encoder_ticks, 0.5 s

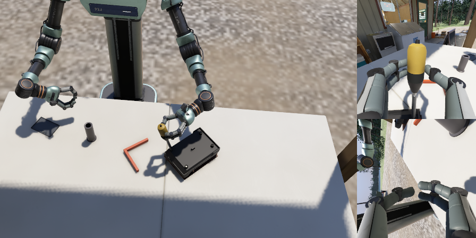R joints 20 16 77 75 -109 69, 469 -156 877, -22 84 -50, 41 -39 -82, 6, tips 0 -12 130, 12 11 130, -12 10 131. L joints 28 27 64 100 -63 3, 690 286 985, 64 -75 -18, -77 -62 -13, 30, tips 0 23 144, 12 -24 146, -12 -24 146. Torso joints 718. Base. Camera 1479 285 2164, -59 4 -81, -3 100 7
2272,2228,2923,2907,806,2836,6,0,-12,130,12,11,130,-12,10,131,2369,2359,2774,3187,1334,2077,30,0,23,144,12,-24,146,-12,-24,146,718,0,0,2048

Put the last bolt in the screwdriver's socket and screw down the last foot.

2270,2228,2925,2908,805,2836,6,0,-12,129,12,11,131,-12,11,131,2377,2375,2724,3294,1315,2039,15,0,-1,134,12,-6,140,-12,-5,140,718,0,0,2048
